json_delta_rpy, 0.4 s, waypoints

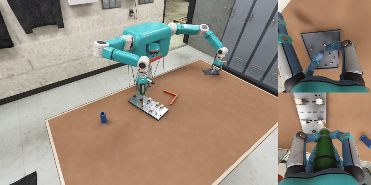R 421 -402 199, 0 -2 -100, -58 -82 2, 27, tips 0 -22 122, 22 0 122, 0 19 123, -20 0 122. L 491 525 26, 0 0 -100, 100 8 0, 10, tips 0 11 111, 96 0 108, 0 -12 111, -90 0 114. Base. Camera 1071 -954 895, -60 48 -65, 63 78 0

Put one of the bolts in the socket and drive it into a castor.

{"right": {"position": {"x": -0.4, "y": 1.1, "z": -21.5}, "grip": 0.10, "thumb": {"thumb_x": 1.0, "thumb_y": 31.0, "thumb_z": -21.0}, "index": {"index_x": -43.9, "index_y": 0.0, "index_z": -41.0}, "middle": {"middle_x": 6.0, "middle_y": -42.0, "middle_z": -36.0}, "ring": {"ring_x": 39.1, "ring_y": 0.0, "ring_z": -33.0}}, "left": {"thumb": {"thumb_x": 0.0, "thumb_y": 0.1, "thumb_z": 0.1}, "index": {"index_x": -0.5, "index_y": 0.0, "index_z": 0.7}, "middle": {"middle_x": 0.0, "middle_y": 0.7, "middle_z": 0.2}, "ring": {"ring_x": -4.2, "ring_y": 0.0, "ring_z": -3.7}}}
